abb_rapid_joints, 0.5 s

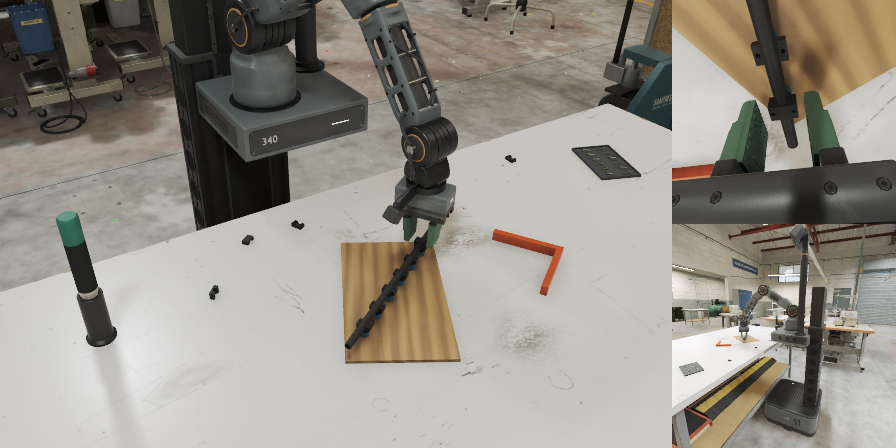R joints -10 51 94 0 35 -112, 541 83 57, 0 0 -100, -85 -53 0, 34. Torso joints 525. Base. Camera 1289 -524 732, -72 41 -57, 50 87 -1
MoveAbsJ [-9.8,50.7,94.1,-0.1,35.1,-112.1], vmax, fine, tool0;
g_MoveTo 33.9;
Set_torso [525.3];
Set_base [0.0,0.0,0.0];

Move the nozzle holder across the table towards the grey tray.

MoveAbsJ [-9.9,49.4,94.3,-0.2,36.4,-112.0], vmax, fine, tool0;
